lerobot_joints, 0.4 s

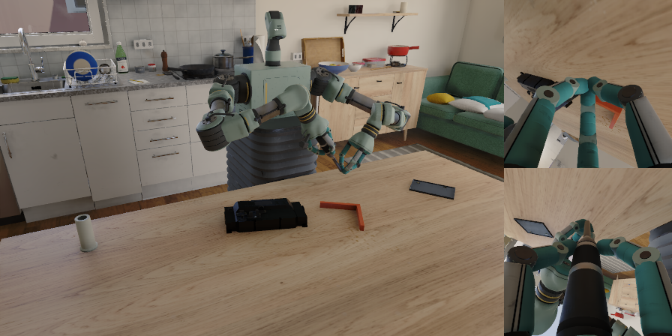R joints 79 31 -66 118 -116 90 59, 423 14 173, 2 57 -82, -100 0 -2, 23, tips 0 -23 145, 18 9 145, -15 7 144. L joints 58 45 -56 119 -118 92 127, 427 94 80, 0 -58 -81, 1 81 -58, 0, tips 0 6 147, 4 -3 146, -5 -3 146. Torso joints 261. Base. Camera 1375 -708 625, -83 38 -41, 42 91 -1
{"right_j1.pos": 78.7, "right_j2.pos": 30.7, "right_j3.pos": -66.4, "right_j4.pos": 118.4, "right_j5.pos": -115.6, "right_j6.pos": 89.6, "right_j7.pos": 58.7, "right_grip.pos": 16, "right_thumb_x.pos": 0.0, "right_thumb_y.pos": -22.7, "right_thumb_z.pos": 145.0, "right_index_x.pos": 18.0, "right_index_y.pos": 8.8, "right_index_z.pos": 145.2, "right_middle_x.pos": -14.8, "right_middle_y.pos": 6.9, "right_middle_z.pos": 143.7, "left_j1.pos": 57.6, "left_j2.pos": 45.0, "left_j3.pos": -55.8, "left_j4.pos": 118.8, "left_j5.pos": -117.8, "left_j6.pos": 91.6, "left_j7.pos": 127.2, "left_grip.pos": 0, "left_thumb_x.pos": 0.0, "left_thumb_y.pos": 6.5, "left_thumb_z.pos": 147.0, "left_index_x.pos": 4.0, "left_index_y.pos": -3.5, "left_index_z.pos": 146.1, "left_middle_x.pos": -4.7, "left_middle_y.pos": -2.9, "left_middle_z.pos": 146.4, "t1.pos": 260.9, "forward.pos": 0.0, "left.pos": 0.0, "turn_left.pos": 0.0}

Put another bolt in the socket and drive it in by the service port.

{"right_j1.pos": 78.9, "right_j2.pos": 31.1, "right_j3.pos": -66.2, "right_j4.pos": 118.7, "right_j5.pos": -115.4, "right_j6.pos": 89.8, "right_j7.pos": 58.7, "right_grip.pos": 6, "right_thumb_x.pos": 2.0, "right_thumb_y.pos": 0.7, "right_thumb_z.pos": 132.5, "right_index_x.pos": -5.0, "right_index_y.pos": -12.0, "right_index_z.pos": 127.2, "right_middle_x.pos": -1.6, "right_middle_y.pos": -3.8, "right_middle_z.pos": 134.7, "left_j1.pos": 57.6, "left_j2.pos": 45.0, "left_j3.pos": -55.8, "left_j4.pos": 118.8, "left_j5.pos": -117.8, "left_j6.pos": 91.5, "left_j7.pos": 127.2, "left_grip.pos": 11, "left_thumb_x.pos": 0.0, "left_thumb_y.pos": -11.2, "left_thumb_z.pos": 136.4, "left_index_x.pos": -15.7, "left_index_y.pos": 8.4, "left_index_z.pos": 131.5, "left_middle_x.pos": 15.7, "left_middle_y.pos": 8.9, "left_middle_z.pos": 131.7, "t1.pos": 261.0, "forward.pos": 0.0, "left.pos": -0.1, "turn_left.pos": 0.0}
